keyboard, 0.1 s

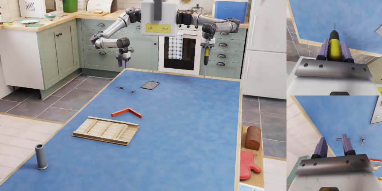R -145 740 2199, -1 100 0, 89 1 -46, 44. L 443 607 2087, -1 100 0, -97 -1 22, 32. Base. Camera 877, 0 41 91, 100 0 0

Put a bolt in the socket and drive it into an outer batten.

R> d22 r1 s6 L> x32
